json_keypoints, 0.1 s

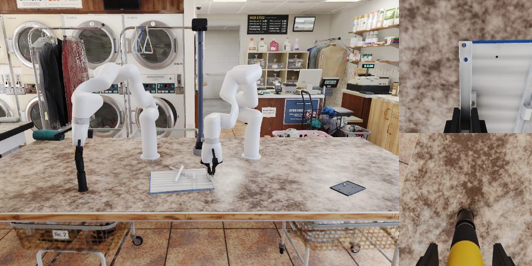R 510 -579 189, 6 -14 -99, -93 -36 -1, 60. L 424 54 68, 0 0 -100, 14 -99 0, 11. Camera 1715 -6 627, -96 0 -27, 0 100 0
{"right": {"points": [502.1, -562.0, 307.6, 547.4, -565.0, 189.4, 472.2, -593.5, 188.7]}, "left": {"points": [423.8, 53.5, 187.7, 426.1, 38.6, 67.6, 421.8, 69.2, 67.7]}}

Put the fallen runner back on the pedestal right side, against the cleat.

{"right": {"points": [502.1, -562.0, 307.5, 547.4, -565.0, 189.4, 472.2, -593.6, 188.7]}, "left": {"points": [426.0, 24.3, 188.7, 427.7, 14.6, 68.6, 424.7, 34.7, 68.7]}}
